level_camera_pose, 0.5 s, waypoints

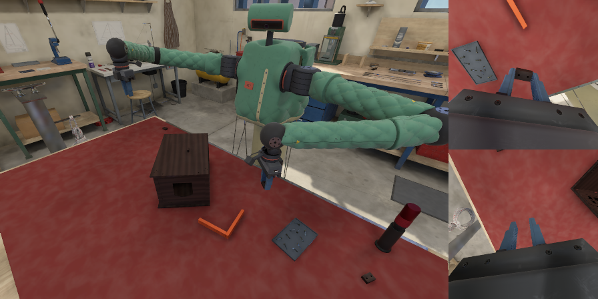R -490 351 1028, 0 100 0, 81 0 -59, 26. L 163 539 568, 0 100 0, -20 0 98, 33. Base. Camera 1434, 1 56 83, 100 -1 0
R378588507500600500581500441026 L541635392500600500480500598033 B500500500

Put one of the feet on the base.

L496618397500600500489500599000
